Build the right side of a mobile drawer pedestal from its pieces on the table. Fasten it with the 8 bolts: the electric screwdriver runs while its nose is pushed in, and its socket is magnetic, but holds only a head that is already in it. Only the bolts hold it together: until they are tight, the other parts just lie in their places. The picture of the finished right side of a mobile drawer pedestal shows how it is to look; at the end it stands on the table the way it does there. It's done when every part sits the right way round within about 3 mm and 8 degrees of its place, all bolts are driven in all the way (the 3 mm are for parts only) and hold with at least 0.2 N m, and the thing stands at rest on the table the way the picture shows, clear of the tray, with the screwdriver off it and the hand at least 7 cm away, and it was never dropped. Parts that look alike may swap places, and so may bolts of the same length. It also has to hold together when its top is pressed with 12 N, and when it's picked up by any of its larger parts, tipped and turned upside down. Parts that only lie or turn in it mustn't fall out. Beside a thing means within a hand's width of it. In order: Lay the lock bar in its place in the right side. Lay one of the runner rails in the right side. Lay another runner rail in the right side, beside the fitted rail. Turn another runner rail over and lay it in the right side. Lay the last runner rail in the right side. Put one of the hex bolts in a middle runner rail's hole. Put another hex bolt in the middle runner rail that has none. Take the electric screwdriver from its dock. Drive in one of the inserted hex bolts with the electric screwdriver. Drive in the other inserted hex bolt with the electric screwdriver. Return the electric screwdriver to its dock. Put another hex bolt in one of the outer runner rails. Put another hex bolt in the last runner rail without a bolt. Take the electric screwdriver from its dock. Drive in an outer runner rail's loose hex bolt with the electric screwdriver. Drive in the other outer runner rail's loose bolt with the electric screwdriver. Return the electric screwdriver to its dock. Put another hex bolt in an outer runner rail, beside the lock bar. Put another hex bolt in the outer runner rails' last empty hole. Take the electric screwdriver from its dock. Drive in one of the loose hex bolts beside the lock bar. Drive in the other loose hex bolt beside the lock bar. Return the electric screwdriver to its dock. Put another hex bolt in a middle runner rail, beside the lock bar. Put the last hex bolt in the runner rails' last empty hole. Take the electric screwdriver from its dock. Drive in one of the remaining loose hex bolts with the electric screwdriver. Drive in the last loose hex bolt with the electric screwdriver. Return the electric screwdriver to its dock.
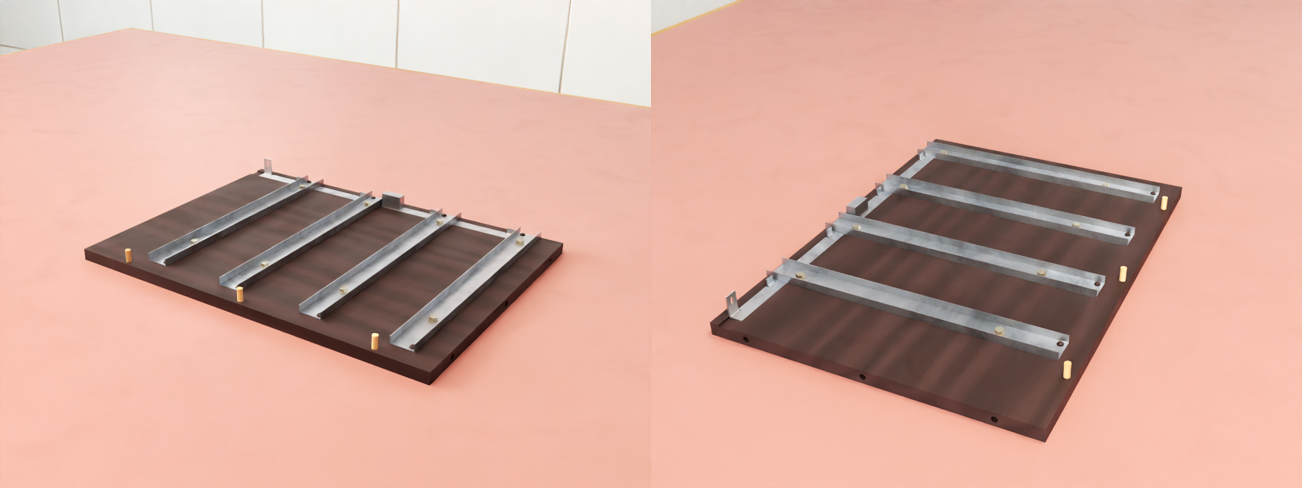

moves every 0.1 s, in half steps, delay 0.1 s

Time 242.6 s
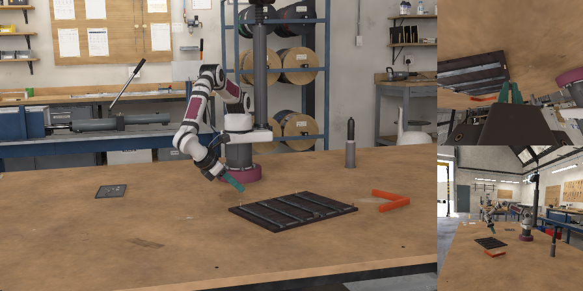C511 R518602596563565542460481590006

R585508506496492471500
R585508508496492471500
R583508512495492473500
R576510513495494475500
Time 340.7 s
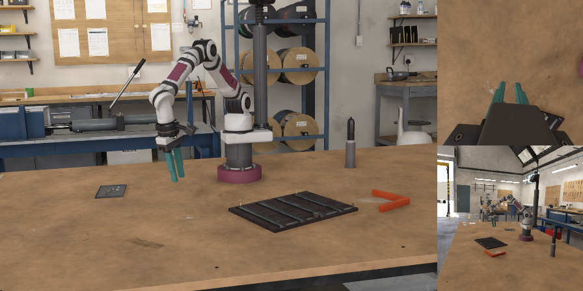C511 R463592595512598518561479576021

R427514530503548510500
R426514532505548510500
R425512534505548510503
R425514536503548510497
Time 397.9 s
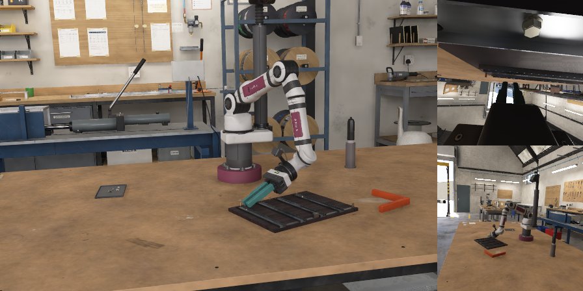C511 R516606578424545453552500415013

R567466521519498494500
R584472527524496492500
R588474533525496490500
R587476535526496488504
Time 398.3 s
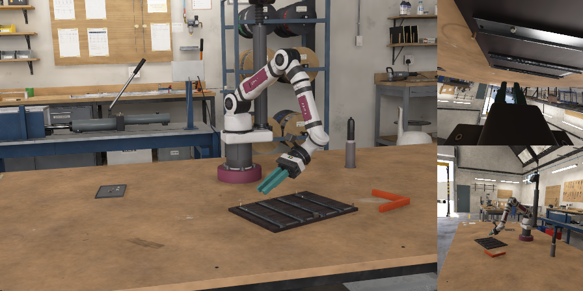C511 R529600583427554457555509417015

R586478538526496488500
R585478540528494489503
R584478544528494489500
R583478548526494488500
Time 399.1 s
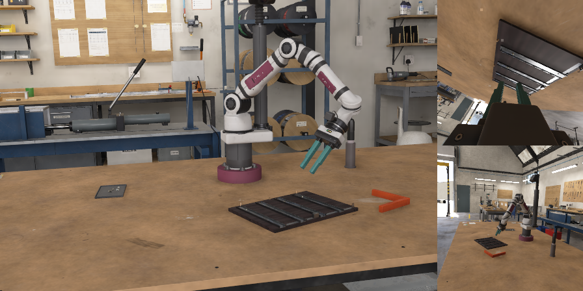C511 R568589605442578477567529432027

R573482561525492486500
R571482563525492486505
R570484564525492486500
R568484570525492486500
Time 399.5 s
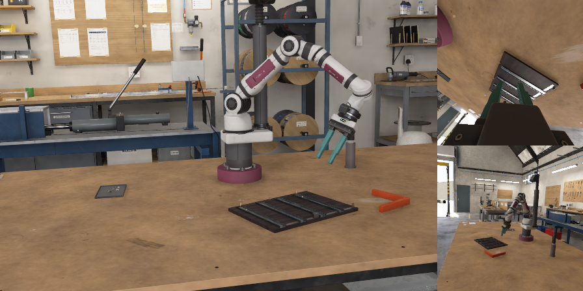C511 R582585617450586486573533440032

R565484571523490483500
R563486572523490483504
R561486576523490483500
R560486580523490483503
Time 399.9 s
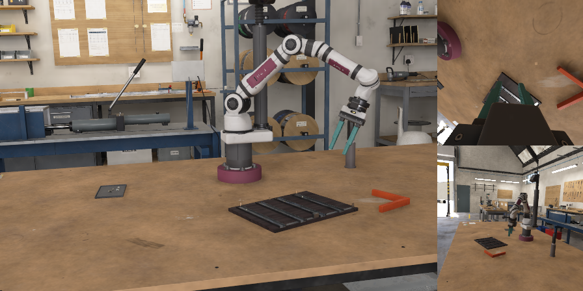C511 R598581635462592499582533454036

R557486581523490483500
R555486582521490482500
R553488586521490482500
R550488589522490480505
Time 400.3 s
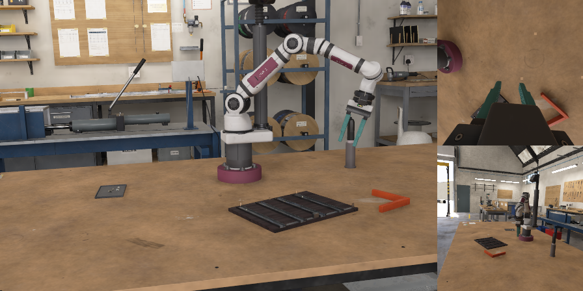C511 R608578651471595510588530464039

R547488592520490480500
R544488595520490480500
R541490596520490480500
R538490599520490480505
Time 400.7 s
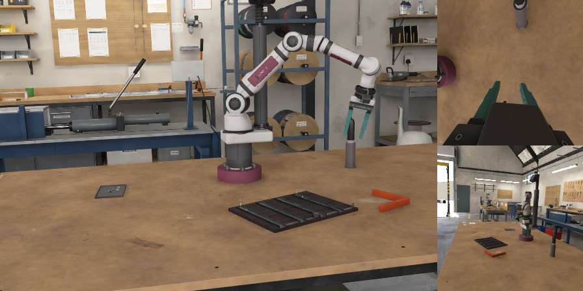C511 R619575674485596524595521477044

R535490601520490480500
R530492603518490479500
R527492606518490479500
R522500596517492483503
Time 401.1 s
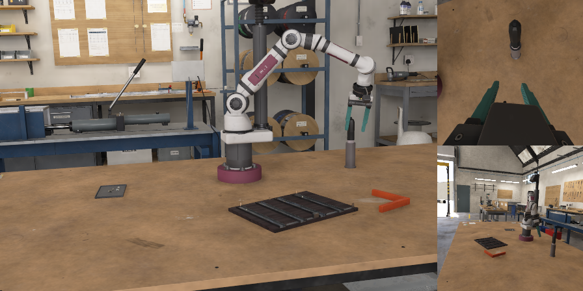C511 R626573696496594535599509487049

R516514578514494486500
R509524557508496490500
R505530534504498495500
R501524515
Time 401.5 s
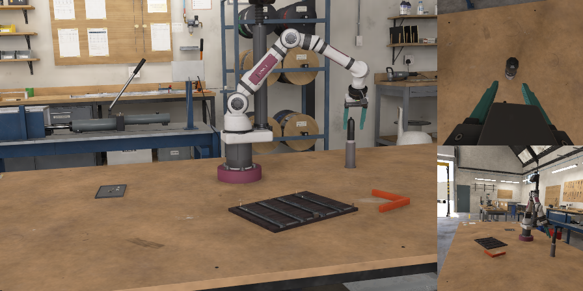C511 R629576712502591542600501492052

R500512504
hold
hold
hold
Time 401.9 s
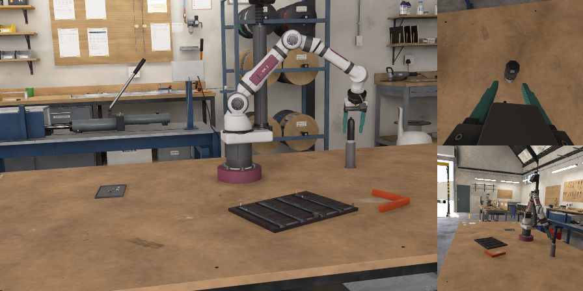C511 R629578713503590542600501492052

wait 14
R501502503
R500506506
R501512515
R502520522500498500500
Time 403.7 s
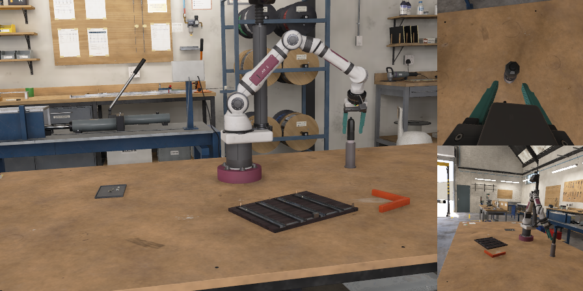C511 R629580715503590543600501492052

R503526527
R502526529500498500500
R503524527
R503524527
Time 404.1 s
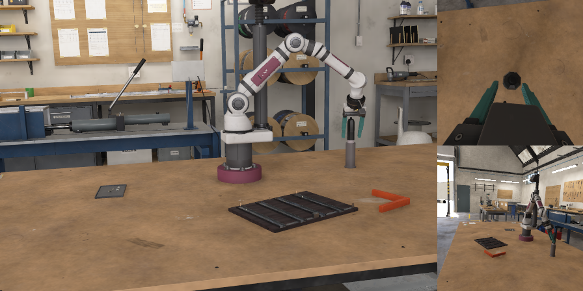C511 R630584720502591542600501494052

R502520522
R501512515
R500506506500500500460
R499502502500500500460
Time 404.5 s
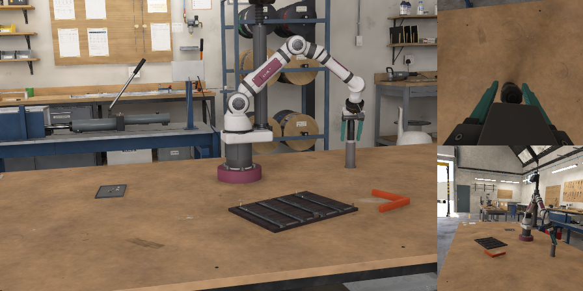C511 R630588724502591542600501494052

R500500500500500500460
R500500500500500500465
R500500500
hold
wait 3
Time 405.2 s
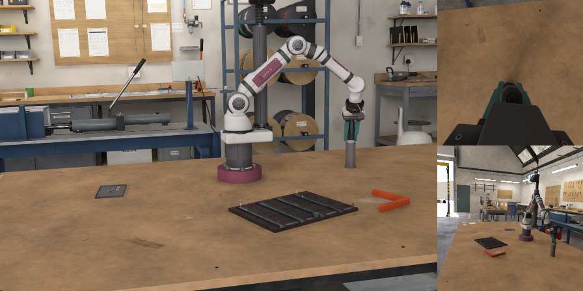C511 R630588724502591542600501494027

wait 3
R500496500
R500488500
R500472500
R500450500
R500436500
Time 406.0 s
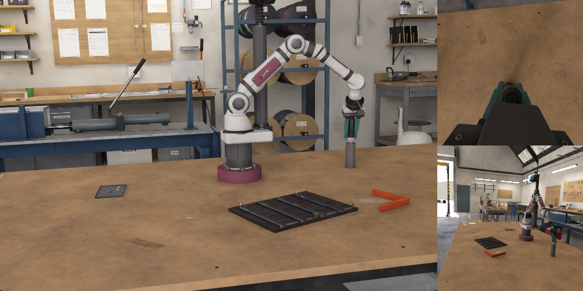C511 R630584724502591542600501494027

R500428500
R500426500
R500430500
R500440500
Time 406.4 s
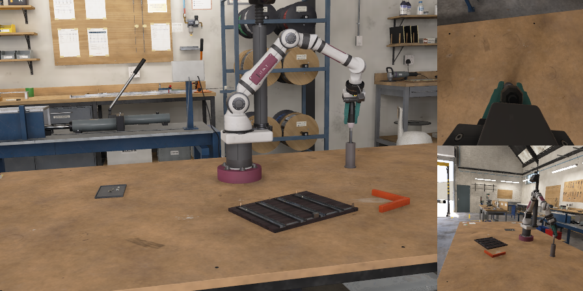C511 R630569724502591542600501494027

R500458500
R500474500
hold
hold
